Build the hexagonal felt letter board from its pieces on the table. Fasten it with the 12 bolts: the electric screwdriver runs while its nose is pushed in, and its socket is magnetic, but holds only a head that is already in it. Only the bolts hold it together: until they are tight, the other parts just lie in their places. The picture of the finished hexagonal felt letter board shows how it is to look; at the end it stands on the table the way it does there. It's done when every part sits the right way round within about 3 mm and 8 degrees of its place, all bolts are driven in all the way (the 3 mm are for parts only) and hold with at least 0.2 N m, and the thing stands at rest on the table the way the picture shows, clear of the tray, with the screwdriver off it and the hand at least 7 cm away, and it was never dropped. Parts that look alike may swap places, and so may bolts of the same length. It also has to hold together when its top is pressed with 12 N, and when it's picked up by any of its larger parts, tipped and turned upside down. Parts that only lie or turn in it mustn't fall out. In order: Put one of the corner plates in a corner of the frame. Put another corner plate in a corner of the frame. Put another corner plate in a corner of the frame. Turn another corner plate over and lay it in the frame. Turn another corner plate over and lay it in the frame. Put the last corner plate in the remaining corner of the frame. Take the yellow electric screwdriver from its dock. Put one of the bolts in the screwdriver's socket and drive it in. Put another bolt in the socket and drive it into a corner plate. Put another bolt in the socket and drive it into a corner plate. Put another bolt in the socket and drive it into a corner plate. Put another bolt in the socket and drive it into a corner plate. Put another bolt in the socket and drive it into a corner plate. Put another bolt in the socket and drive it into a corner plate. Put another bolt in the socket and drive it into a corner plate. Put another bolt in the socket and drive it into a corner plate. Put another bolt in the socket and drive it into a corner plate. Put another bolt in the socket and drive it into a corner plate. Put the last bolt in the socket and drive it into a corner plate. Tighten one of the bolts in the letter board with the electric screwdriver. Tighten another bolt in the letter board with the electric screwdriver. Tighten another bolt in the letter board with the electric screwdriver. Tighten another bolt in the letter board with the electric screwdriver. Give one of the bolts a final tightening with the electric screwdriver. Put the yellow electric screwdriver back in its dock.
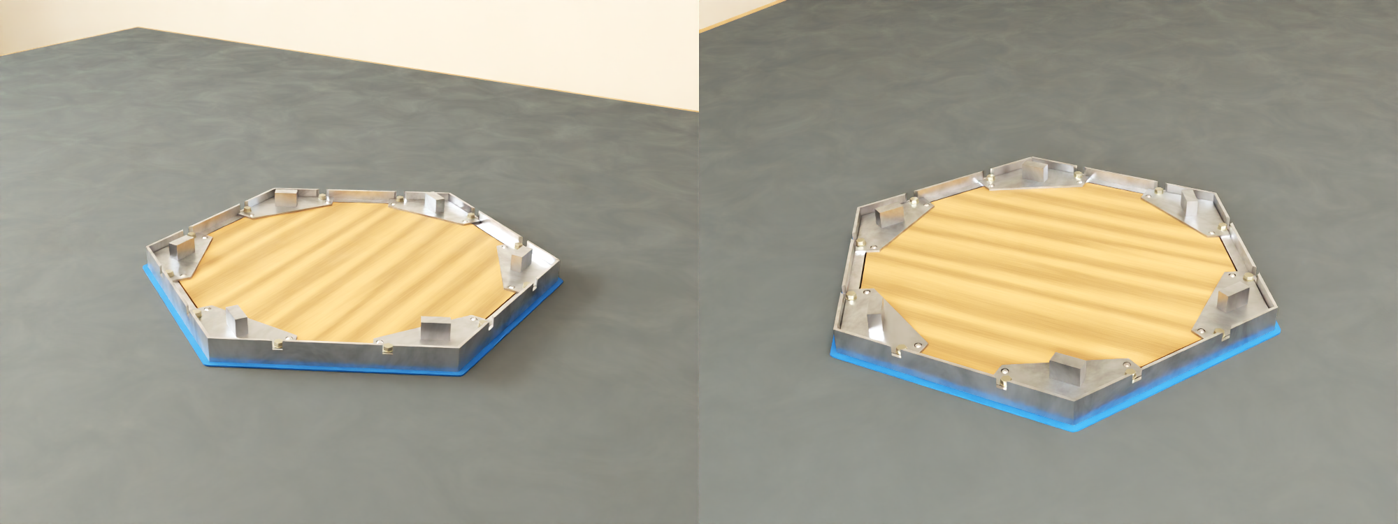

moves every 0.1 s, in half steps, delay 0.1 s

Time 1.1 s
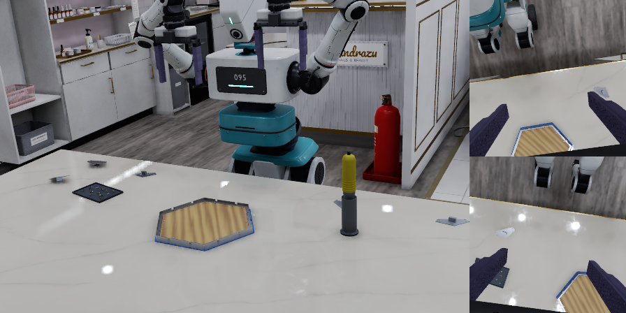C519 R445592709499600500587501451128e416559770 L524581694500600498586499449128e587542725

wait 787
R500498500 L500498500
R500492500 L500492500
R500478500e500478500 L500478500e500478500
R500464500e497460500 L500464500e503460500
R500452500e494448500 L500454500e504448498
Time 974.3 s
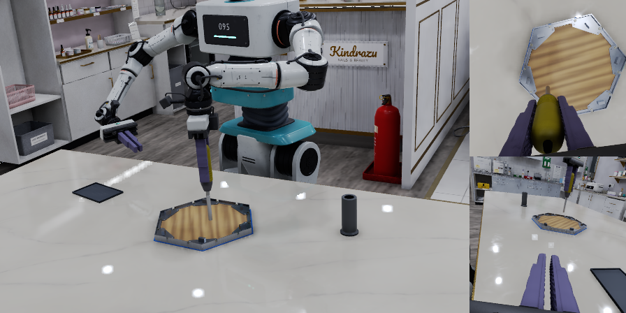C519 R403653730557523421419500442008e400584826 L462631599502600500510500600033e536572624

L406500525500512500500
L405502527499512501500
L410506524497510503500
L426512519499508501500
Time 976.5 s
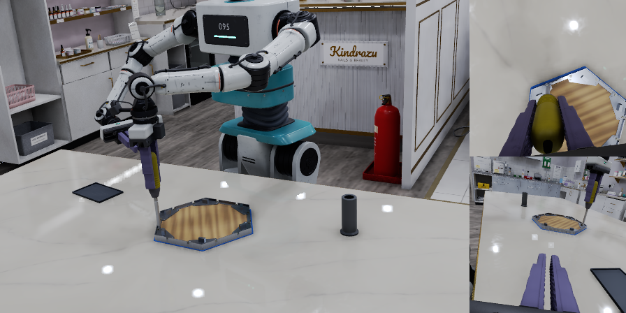C519 R403653730557523421419500442008e400584826 L429637609502600500524500597033e503572636

L500498500
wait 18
L500498500500498500500
L497502500500488500500
L494506500500478500500
L494508500500472500500e493496505
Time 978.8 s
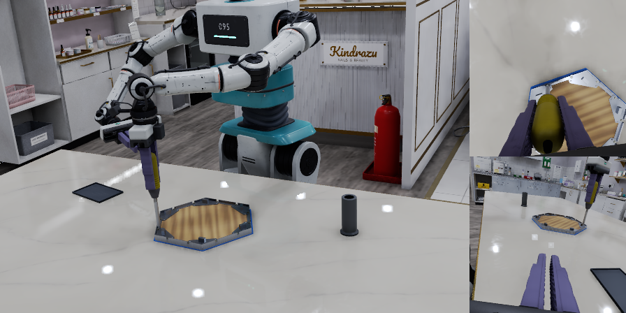C519 R403653730557523421419500442008e400584826 L428638609502600500518500598033e502572636

L497506500500472500500
L500500500500484500500
hold
hold
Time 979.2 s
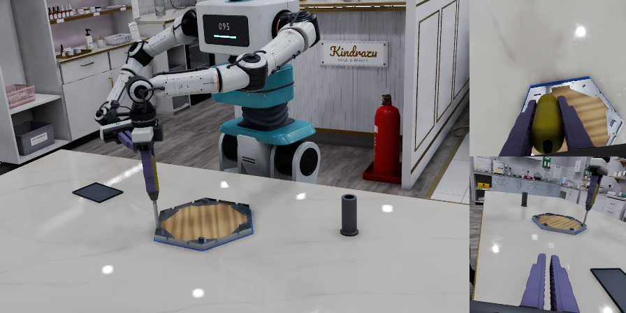C519 R403653730557523421419500442008e400584826 L428639608502600500503500600033e501572637

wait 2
L501498499
L500500497
L499502499
L500502500
L500502500
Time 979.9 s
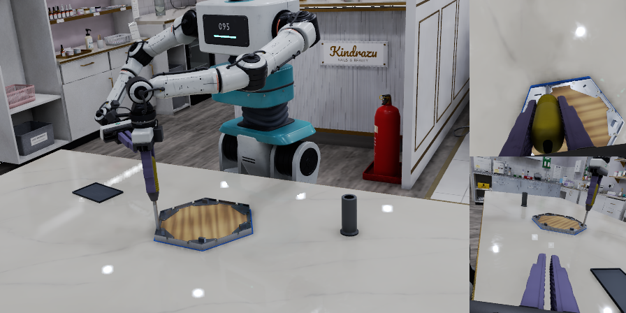C519 R403653730557523421419500442008e400584826 L428640608502600500503499600033e501572637

hold
hold
hold
hold
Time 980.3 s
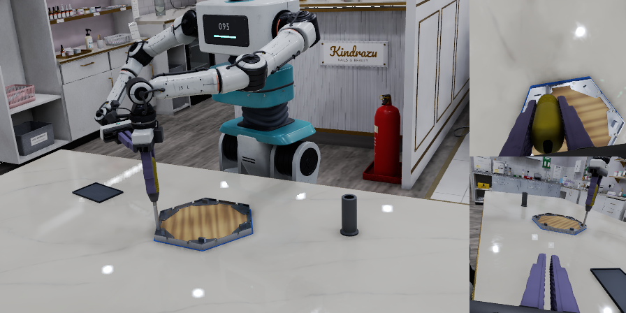C519 R403653730557523421419500442008e400584826 L428640608502600501503499600033e501572637

L500498500497510500500
L501498501497530500500
L501500499500558500500
L501500499500586500500
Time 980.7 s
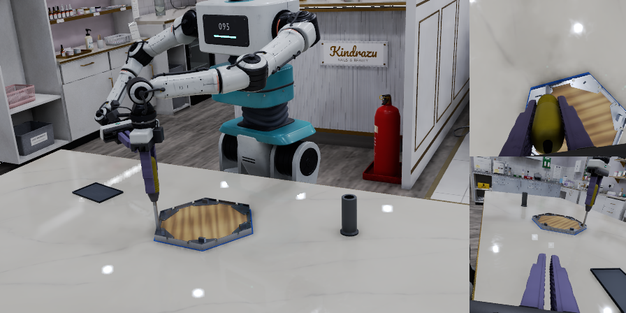C519 R403653730557523421419500442008e400584826 L428640609502600500519500598033e502572637

L501500499499600499500
L500500500499606499500
L501500499500608500500e503490497
L501498499500608500500
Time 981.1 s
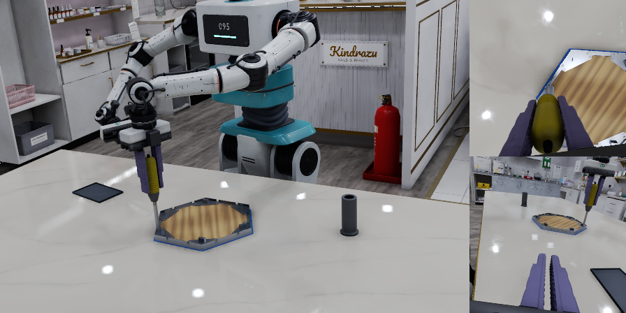C519 R403653730557523421419500442008e400584826 L427640612501600499581499558033e501572637

L501498499497608500500
L501498499497608500500
L501498499499608499500
L501500499499606499500e500492497
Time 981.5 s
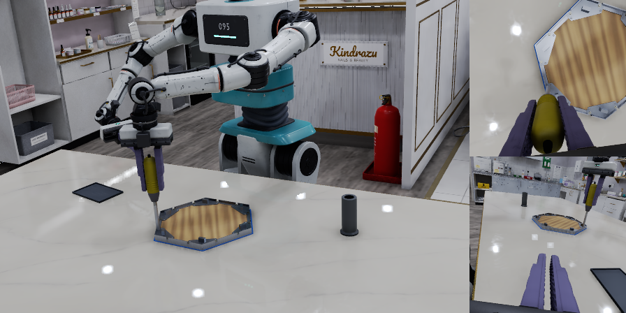C519 R403653730557523421419500442008e400584826 L428640615500600499598500480033e502571636

L501500499497608500500
L501500499499608501500
L500500497499608499500
L500500497499608499500e496492502
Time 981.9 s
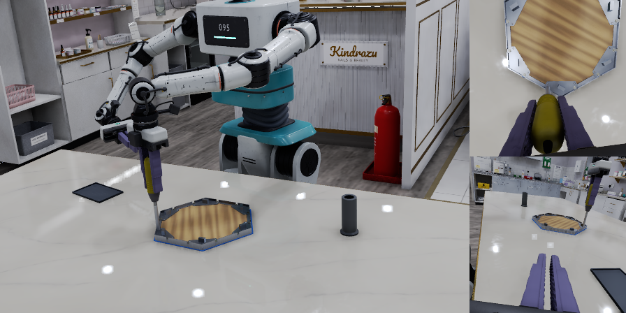C519 R403653730557523421419500442008e400584826 L431640616499600499553500415033e503570635

L500500497497608500500
L500498497499606501500
L499498499499608499500
L499498499499608499500
